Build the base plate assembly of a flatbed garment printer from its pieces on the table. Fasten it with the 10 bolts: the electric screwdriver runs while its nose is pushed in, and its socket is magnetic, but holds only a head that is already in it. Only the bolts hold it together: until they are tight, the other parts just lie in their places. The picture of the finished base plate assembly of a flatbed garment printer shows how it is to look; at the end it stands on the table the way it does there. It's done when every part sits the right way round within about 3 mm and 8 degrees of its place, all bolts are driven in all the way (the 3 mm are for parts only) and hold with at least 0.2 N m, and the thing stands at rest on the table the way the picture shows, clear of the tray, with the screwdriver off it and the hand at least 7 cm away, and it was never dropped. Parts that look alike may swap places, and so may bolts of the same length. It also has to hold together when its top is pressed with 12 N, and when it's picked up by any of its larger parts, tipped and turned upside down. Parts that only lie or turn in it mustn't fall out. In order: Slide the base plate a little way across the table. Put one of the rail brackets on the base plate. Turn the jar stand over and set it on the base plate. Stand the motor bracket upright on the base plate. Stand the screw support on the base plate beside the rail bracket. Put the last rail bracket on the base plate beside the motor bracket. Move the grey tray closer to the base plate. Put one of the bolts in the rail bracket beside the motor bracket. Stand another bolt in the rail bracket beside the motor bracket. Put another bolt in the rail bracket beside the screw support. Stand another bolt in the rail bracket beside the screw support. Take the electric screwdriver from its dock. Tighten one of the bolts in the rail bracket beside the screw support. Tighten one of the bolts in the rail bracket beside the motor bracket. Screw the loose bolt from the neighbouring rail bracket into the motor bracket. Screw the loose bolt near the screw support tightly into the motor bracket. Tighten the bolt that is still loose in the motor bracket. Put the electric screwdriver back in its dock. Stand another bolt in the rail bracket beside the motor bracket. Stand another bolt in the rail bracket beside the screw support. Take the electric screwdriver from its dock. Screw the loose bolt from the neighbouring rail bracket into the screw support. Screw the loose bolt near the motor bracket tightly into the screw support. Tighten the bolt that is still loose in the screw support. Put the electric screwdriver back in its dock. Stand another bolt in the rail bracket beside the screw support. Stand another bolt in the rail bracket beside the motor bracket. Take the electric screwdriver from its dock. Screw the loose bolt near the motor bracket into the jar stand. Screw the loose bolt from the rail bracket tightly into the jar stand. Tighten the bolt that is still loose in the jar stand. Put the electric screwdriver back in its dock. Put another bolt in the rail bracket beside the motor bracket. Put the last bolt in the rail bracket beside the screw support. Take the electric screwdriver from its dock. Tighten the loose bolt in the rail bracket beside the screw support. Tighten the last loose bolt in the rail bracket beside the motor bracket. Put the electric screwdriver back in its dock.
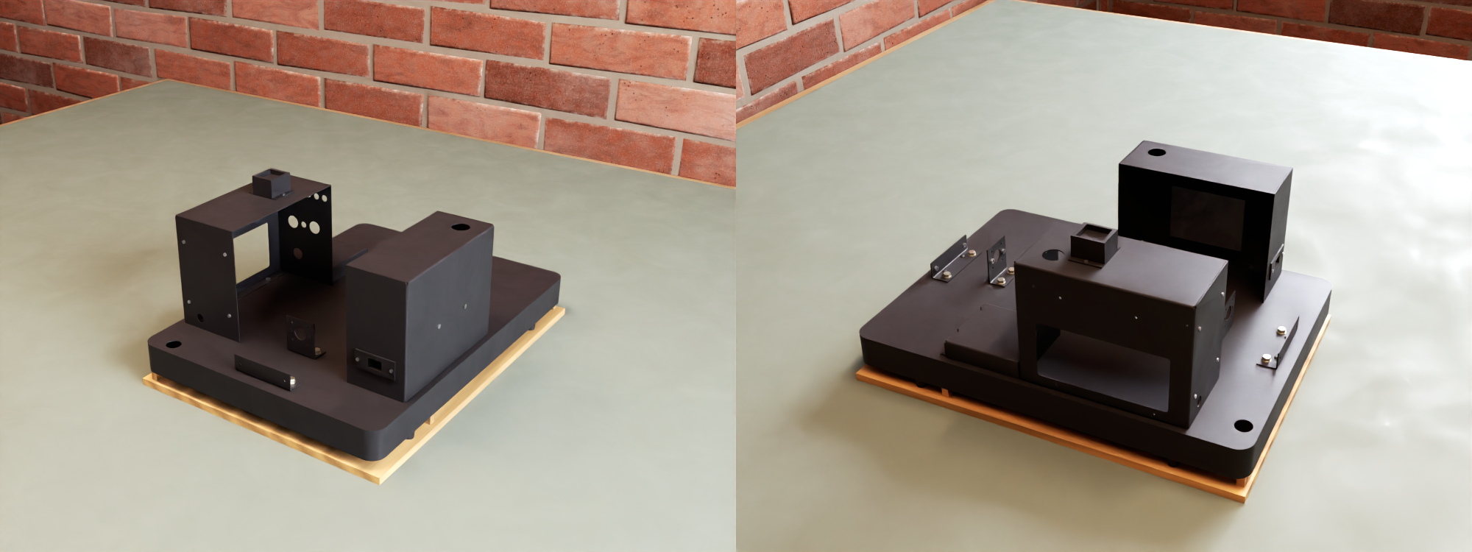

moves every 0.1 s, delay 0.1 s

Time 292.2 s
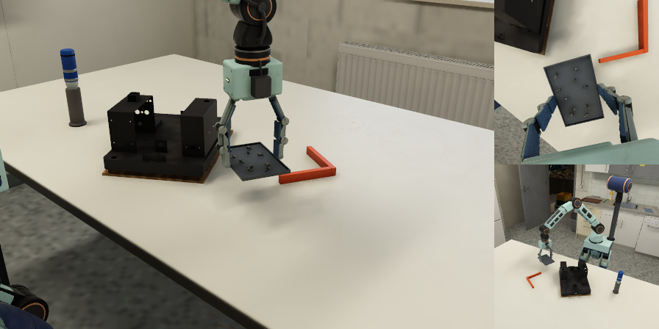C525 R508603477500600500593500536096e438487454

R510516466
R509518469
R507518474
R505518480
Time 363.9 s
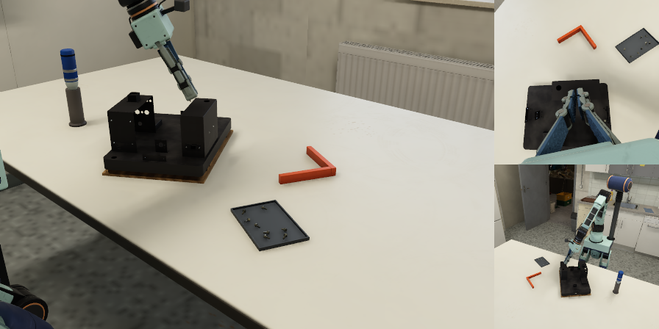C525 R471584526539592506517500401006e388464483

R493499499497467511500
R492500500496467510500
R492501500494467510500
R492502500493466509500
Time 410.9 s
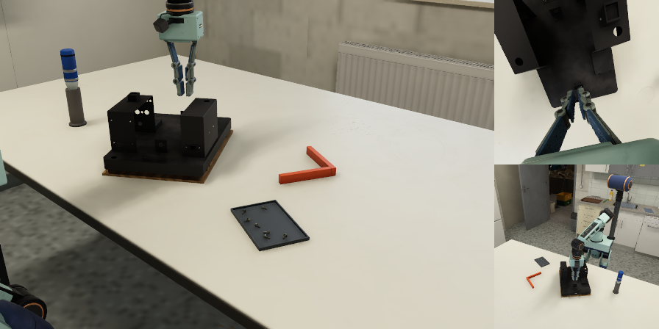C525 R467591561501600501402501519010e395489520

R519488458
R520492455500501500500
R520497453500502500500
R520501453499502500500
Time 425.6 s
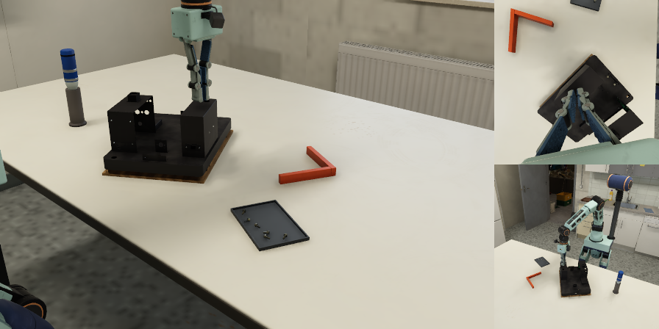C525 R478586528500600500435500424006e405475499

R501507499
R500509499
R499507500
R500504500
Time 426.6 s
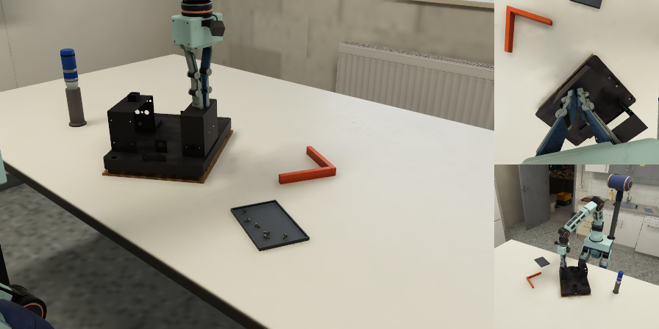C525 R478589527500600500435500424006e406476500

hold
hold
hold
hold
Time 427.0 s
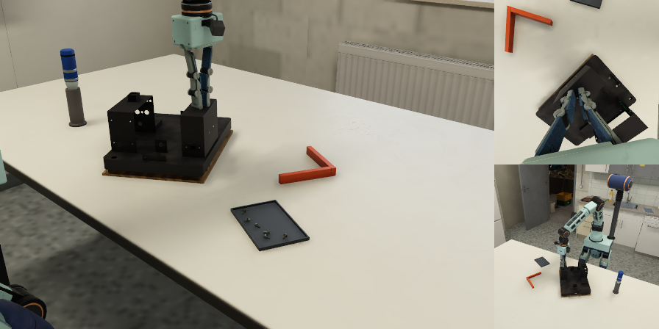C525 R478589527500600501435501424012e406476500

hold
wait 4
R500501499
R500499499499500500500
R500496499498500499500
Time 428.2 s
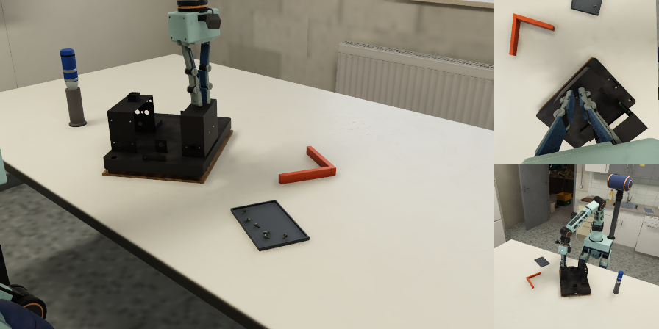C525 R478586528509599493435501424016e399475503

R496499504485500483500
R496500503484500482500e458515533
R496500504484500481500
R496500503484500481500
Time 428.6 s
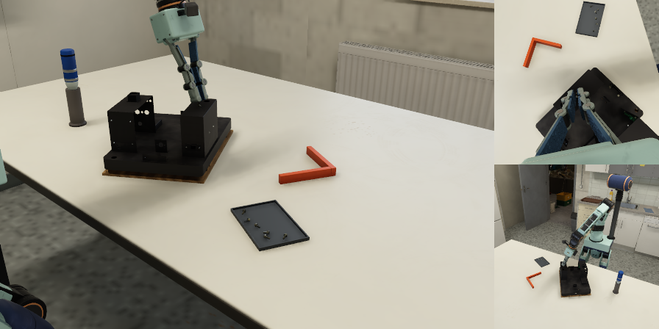C525 R476585529533590472435500424008e382481516

R496501503483500481500
R496502504483500481500
R496502504484500481500
R496501503484500481492
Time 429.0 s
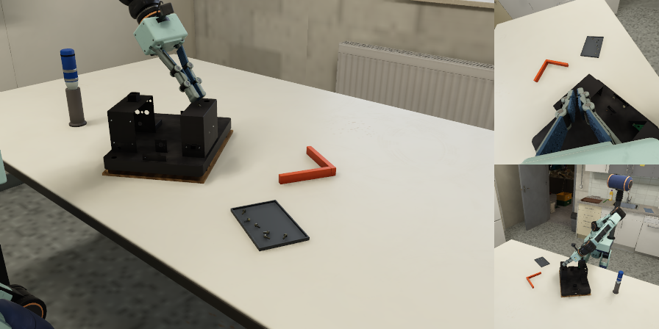C525 R474586531556568453435500424008e365498531

R496502503484500481500
R497503503485500482500
R498503502487500485500
R499502501490500489500
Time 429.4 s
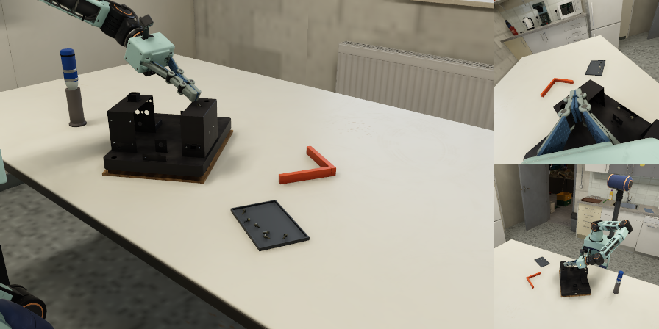C525 R473587532571536440435501424000e353521539

R500502500494500493500
R500501500497500496500
hold
hold
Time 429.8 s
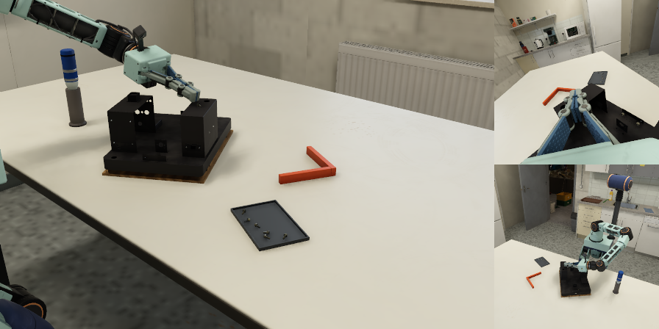C525 R472587532574527438435501424000e351529540

hold
hold
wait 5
R500502500
R500504499
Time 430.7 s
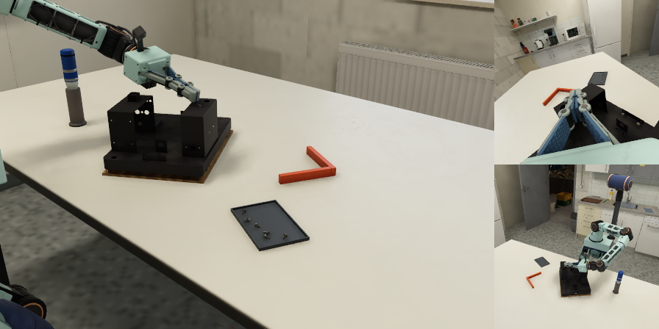C525 R472588532574527438435501424000e352529540

R501505499
R502504498
R502503498
R502502498
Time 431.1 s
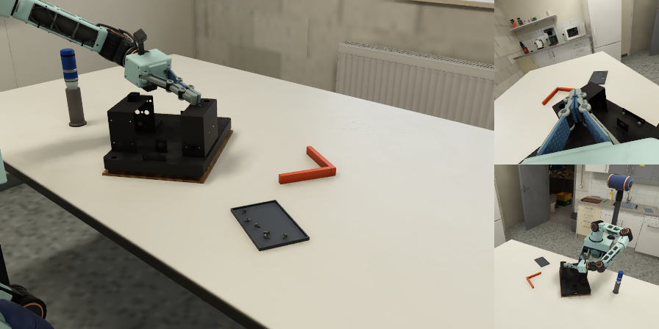C525 R473589531574527438435501424000e352530540

R502500498
R502500499
R501500499
hold
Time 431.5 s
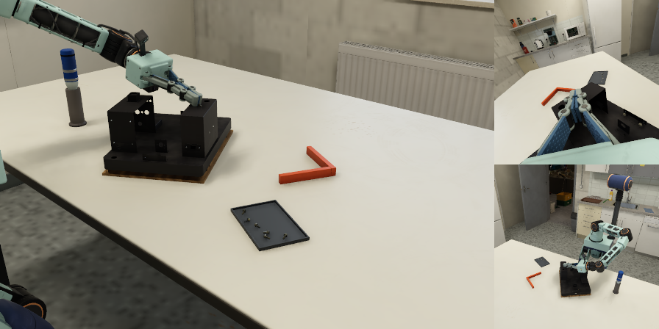C525 R474589531574527438435501424000e352530540

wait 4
R499499501
R499498502
hold
R500499500500500500514
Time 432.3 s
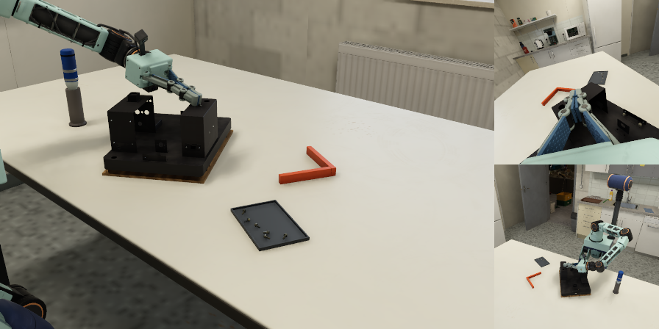C525 R473589531574527438435501424000e352530540

R500500500500500500513
hold
hold
hold
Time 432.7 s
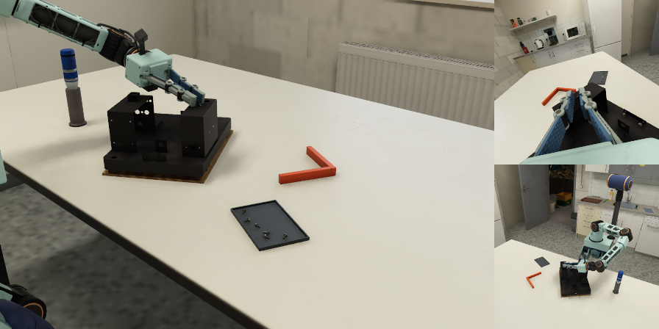C525 R473589531574527438435501424013e352530540

R500500499
R501499498
R502499498
R503500498
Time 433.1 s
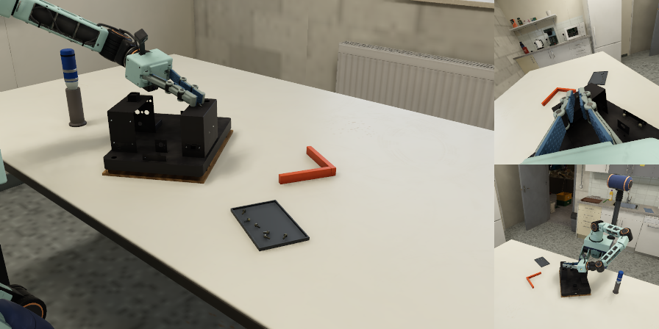C525 R474589531574527438435501424013e352530540

R502500498
hold
hold
hold
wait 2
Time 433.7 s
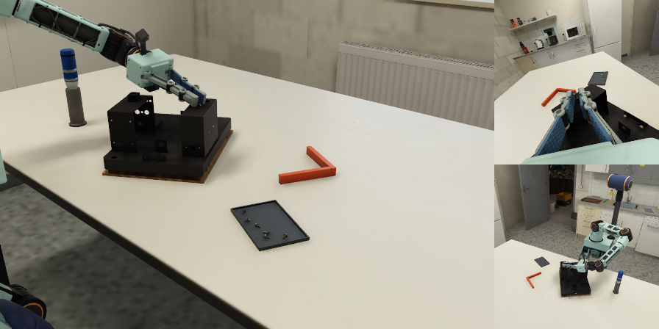C525 R474589530574527438435501424013e353530540

R501499500
hold
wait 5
R500502500
R500504500
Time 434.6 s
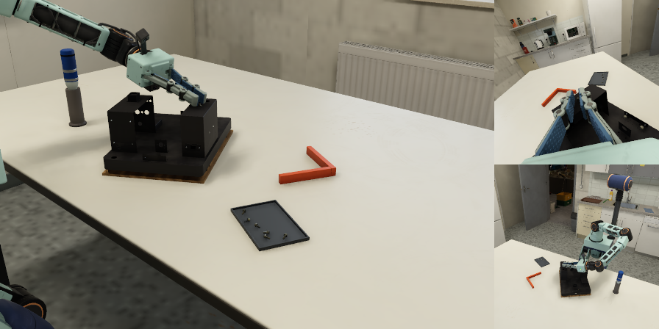C525 R475589530574527438435501424013e353530540

R500504500
hold
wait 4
R500501500500500500487
hold
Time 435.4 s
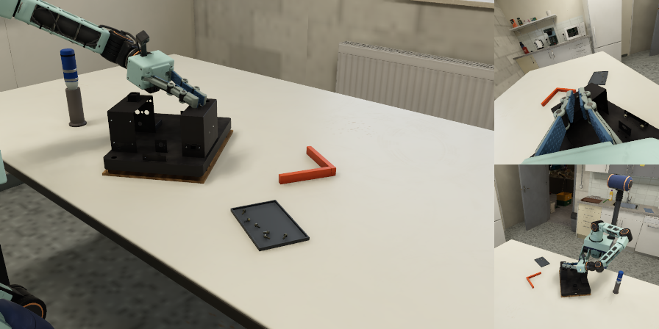C525 R475590530574527438435501424013e353530540

R500501501
hold
hold
hold
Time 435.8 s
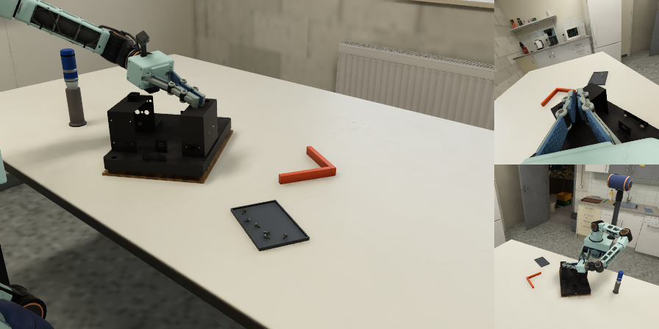C525 R474590530574527438435501424006e353531540

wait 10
R500500501
R500498501
R501495502501501502500
R501492504503504504500
R500491507506507507500
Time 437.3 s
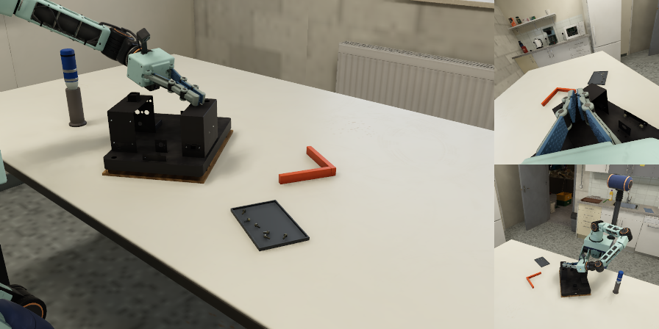C525 R475587532570532436432500426006e355527540

R498493512510512510500
R498494515514515512500
R499495516517517513500
R498496517519518513500
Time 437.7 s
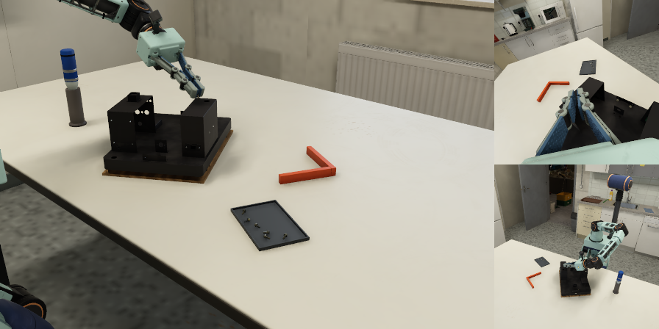C525 R474584538547557432417501444006e371515539

R498498518520518512500
R497499518521518511500
R496499516521518510500
R496499515522519508500
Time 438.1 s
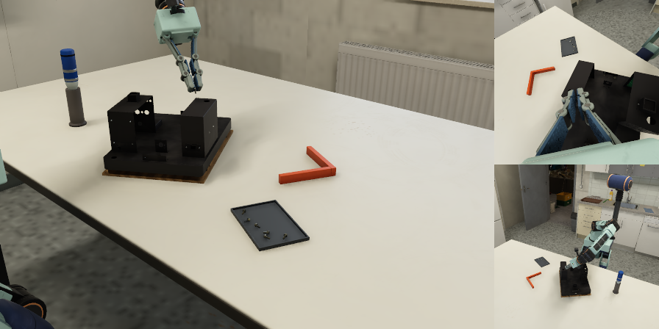C525 R472584545522579443406501466006e389508534

R496500516523519506500
R495502516523519505500
R494505516523518503500
R494510515523517501500
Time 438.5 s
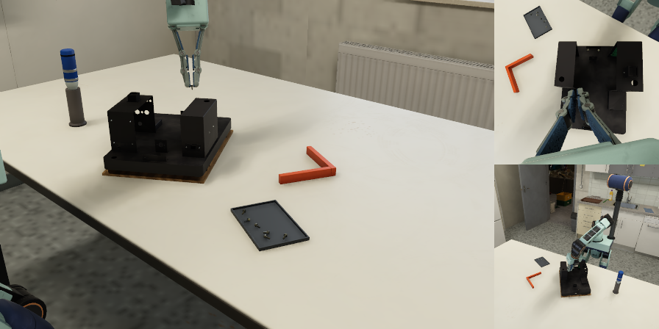C525 R470585552503595470400501494006e396499527

R494517514520516500500
R495525512517514499500
R496529509513510499500
R496528505509507499500
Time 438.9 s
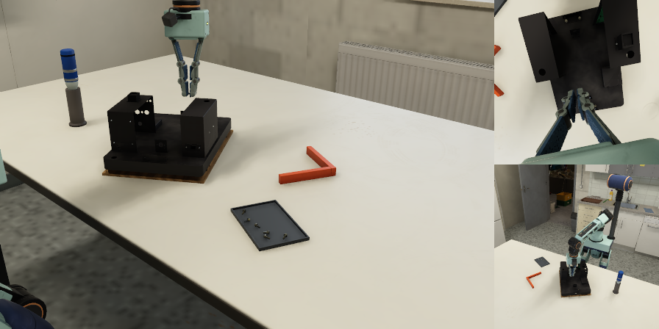C525 R468595557499600495401500514006e396493524

R498520502505504499500
R499513501
R500506501
hold
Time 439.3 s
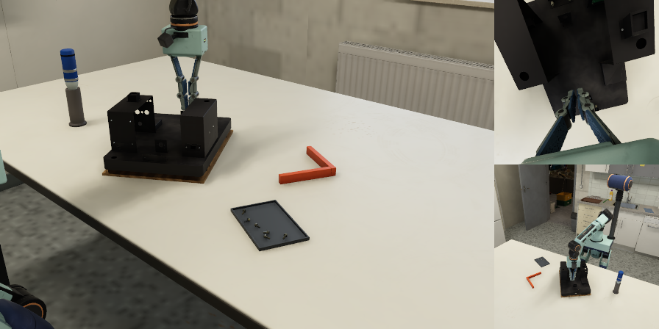C525 R468601558500600500402500518006e396494524

R500500500
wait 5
R500500502
R502501507
R503502513
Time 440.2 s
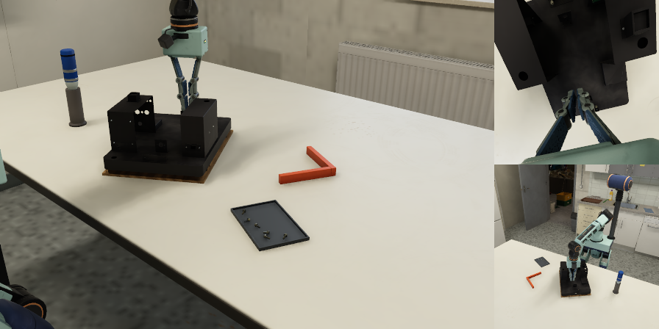C525 R468601559500600500402500518006e396495524

R504503521
R505504525501500499500
R504507525
R503510520
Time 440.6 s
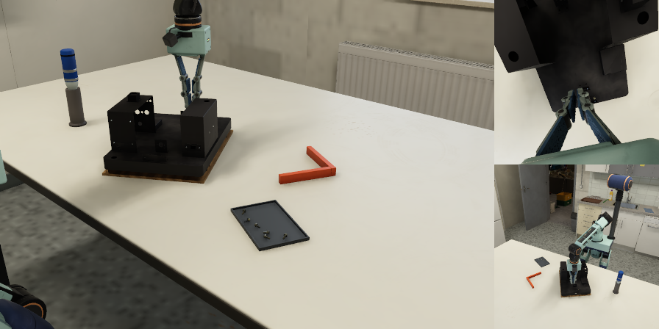C525 R470603569501600500402501518006e399502528

R502512513
R501511506
R501507502
R500504501
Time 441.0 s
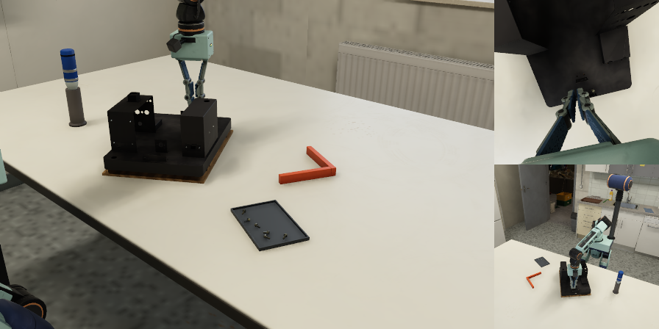C525 R470607573501600500402501518006e400506529

hold
hold
hold
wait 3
R500500500499500500500
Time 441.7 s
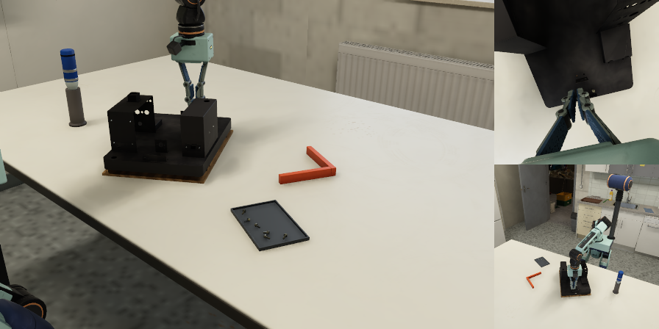C525 R470608573501600501402501518006e400506529

R500500500499500499500
hold
R500499500
hold
